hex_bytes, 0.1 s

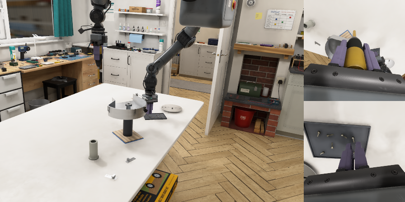R 18 614 1531, 0 100 0, -89 0 -45, 9. L -271 234 1329, 1 100 0, 17 -1 99, 36. Base. Camera 652, 2 33 94, 100 -6 0

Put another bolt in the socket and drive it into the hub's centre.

7FF8088528008057E8E57800800800800800800B55800800800
